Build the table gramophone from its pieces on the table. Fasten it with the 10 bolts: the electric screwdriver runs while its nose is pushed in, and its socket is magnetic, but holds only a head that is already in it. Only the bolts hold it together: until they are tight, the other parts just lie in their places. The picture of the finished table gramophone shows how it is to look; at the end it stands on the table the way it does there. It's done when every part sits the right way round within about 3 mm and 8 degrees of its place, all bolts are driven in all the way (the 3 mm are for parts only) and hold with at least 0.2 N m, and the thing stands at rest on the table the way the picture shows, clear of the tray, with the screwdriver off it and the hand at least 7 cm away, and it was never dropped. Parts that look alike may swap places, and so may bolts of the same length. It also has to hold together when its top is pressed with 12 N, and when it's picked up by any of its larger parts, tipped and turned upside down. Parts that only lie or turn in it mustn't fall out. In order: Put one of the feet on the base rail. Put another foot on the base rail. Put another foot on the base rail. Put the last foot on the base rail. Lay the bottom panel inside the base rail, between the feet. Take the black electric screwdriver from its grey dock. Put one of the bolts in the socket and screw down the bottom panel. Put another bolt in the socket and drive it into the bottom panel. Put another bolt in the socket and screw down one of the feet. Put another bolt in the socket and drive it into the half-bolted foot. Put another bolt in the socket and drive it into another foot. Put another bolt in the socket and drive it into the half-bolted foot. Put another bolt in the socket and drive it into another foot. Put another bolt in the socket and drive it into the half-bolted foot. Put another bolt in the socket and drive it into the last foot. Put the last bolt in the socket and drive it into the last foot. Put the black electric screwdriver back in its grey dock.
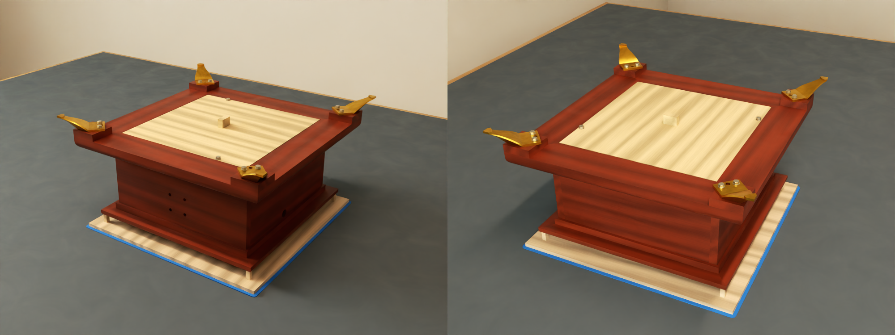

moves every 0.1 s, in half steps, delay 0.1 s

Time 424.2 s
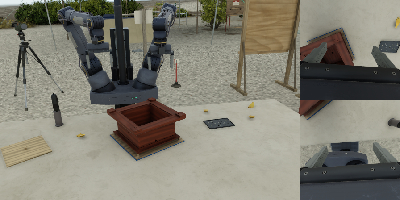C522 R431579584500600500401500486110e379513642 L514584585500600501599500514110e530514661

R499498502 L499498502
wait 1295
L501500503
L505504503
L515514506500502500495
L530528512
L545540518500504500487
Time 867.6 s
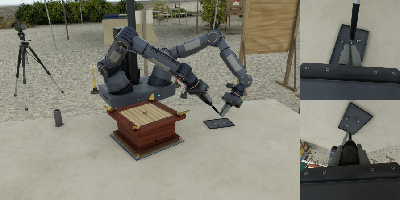C522 R571621557559577524437526573031e470535555 L596649565440576475462500592005e595551627

R431452509494500515500 L498500496502506485500
R421450513492498518500 L497504494500510475500
R418452515492498518500 L494504490501514466500
R418454515491500520500e456448544 L494506485502518460500
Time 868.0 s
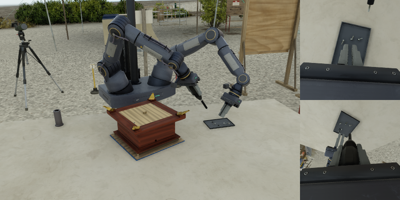C522 R556611559549585520434522571031e461522565 L595651564452585480469505595008e591546624

R417456517493500521500 L495506484505522455500
R418456518493500521500 L496508486506522453500
R420456519491500520500 L498506487508522454503
R418456518490500522500 L499506486510524455503
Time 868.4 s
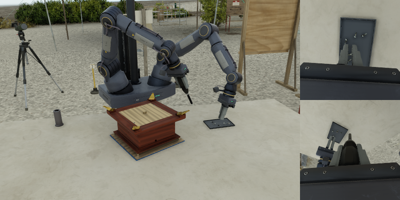C522 R539602563536592515431516571031e451512575 L595652560480597489487508599008e579539615

R419458516491500520500 L497508485512522459503
R422458516493500521500 L496510486512520463497
R420458519493500521500 L497512489509516473500
R421458522491500520500 L498512495505510482500
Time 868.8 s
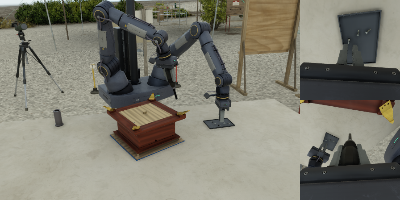C522 R522594566522597509429509570031e441507584 L595655557505600498503502600011e566537605

R422460520491500520500 L500510500503504490504
R424462517491500520500 L499506502
R429468515493500521500 L497502501501500498500
R441478515493500517500
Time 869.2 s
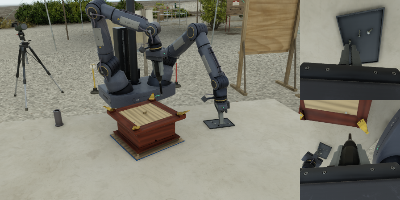C522 R507586570507600503428504569031e432504591 L595656557510600499505500600004e564538602

R455488511495500513500
R470498508498500508500
R486504504
R496502500499500502500
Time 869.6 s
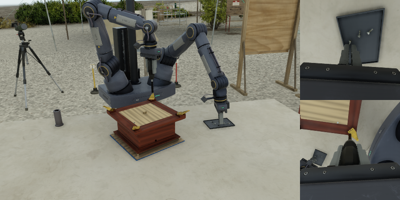C522 R500586572501600500428500569031e428504593 L595656557510600500505500600005e564538602

R500500500
hold
hold
hold
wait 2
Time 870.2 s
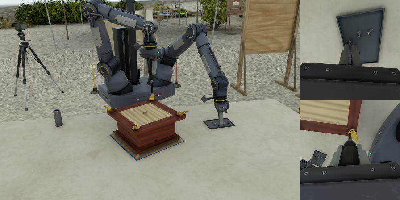C522 R500586571500600500428500569031e429504593 L595656557510600500505500600005e564538602

hold
hold
hold
hold
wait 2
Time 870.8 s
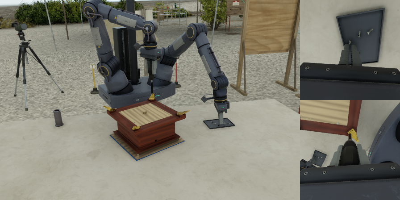C522 R500586571500600500428500569031e429504593 L595656557510600500505500600005e564538602

hold
hold
hold
hold
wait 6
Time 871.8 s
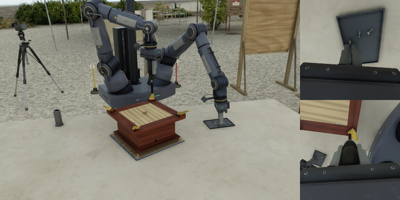C522 R500586571500600500428500569031e429504593 L595656557510600500505500600005e564538602

hold
hold
hold
hold
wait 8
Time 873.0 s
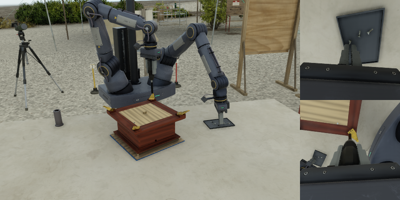C522 R500586571500600500428500569031e429504593 L595656557510600500505500600005e564538602

hold
hold
hold
hold
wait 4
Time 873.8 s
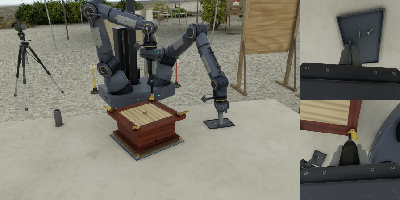C522 R500586571500600500428500569031e429504593 L595656557510600500505500600005e564538602

hold
hold
hold
hold
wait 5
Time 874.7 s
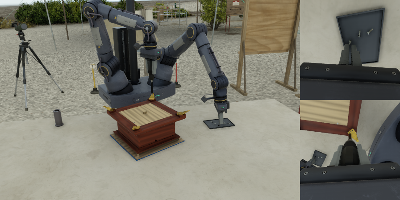C522 R500586571500600500428500569031e429504593 L595656557510600500505500600005e564538602

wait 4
L499500502
R499502502 L499504502
R499510502 L500506500
R500516500 L501510498500502500500
R501518503 L500510500
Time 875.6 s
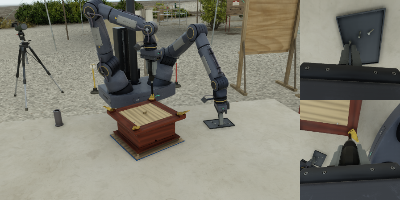C522 R500588571500600500428500569031e430504592 L595658557510600500506500600005e564540602

R501512503 L497508501
R499504502 L493504501
R499500502 L488500500
R499500502 L486498501
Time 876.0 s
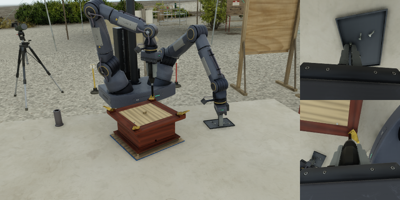C522 R501591571500600500428500569031e431504592 L594659556510600500506500600005e564540601

R499500502 L487500502500500504500
R499500502 L491502504501500507500
R499500502 L495504504501500510500
R499500502 L495504502499500511500
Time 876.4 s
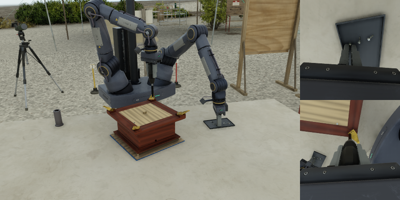C522 R501591571500600500428500569031e431504592 L592660557505600500506500600005e565541602

R499500502 L499502502500500509500
R499500502 L499500502500500504497
R497500501 L499500502
R498500499
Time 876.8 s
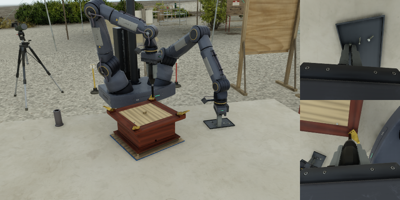C522 R501592571500600500428500569031e431504591 L592661557501600500506500600005e568542603

R500498500
R501498503
hold
R498498503498500499500
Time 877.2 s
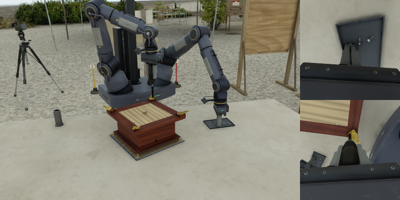C522 R501592571500600500428500569031e431504591 L592661557501600500506500600002e568542603

R495498502
hold
hold
R502498501
